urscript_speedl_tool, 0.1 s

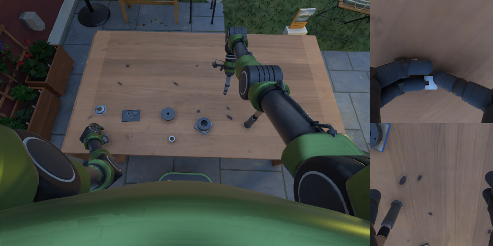R 211 797 554, -2 100 2, 1 -2 100, 126, tips 0 -74 146, 12 73 147, -12 73 147. L -495 1047 311, 0 100 0, -53 0 85, 4, tips 0 11 126, 12 -7 128, -12 -13 129. Base. Camera 1045, 0 93 36, 100 0 0

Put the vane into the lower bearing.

speedl(in_tool([0.124, -0.026, 0.105, -0.23, 0.29, -0.24]), a=5) # right
rq_move(6) # right
set_thumb([0.000, 0.050, 0.020]) # right
set_index([0.000, -0.041, 0.021]) # right
set_middle([0.000, -0.041, 0.021]) # right
speedl(in_tool([-0.010, 0.001, -0.029, 0.00, 0.00, 0.00]), a=5) # left
rq_move(255) # left
set_thumb([0.000, 0.000, 0.000]) # left
set_index([0.000, 0.000, 0.000]) # left
set_middle([0.000, 0.000, 0.000]) # left
set_base([0.000, 0.000, 0.00])
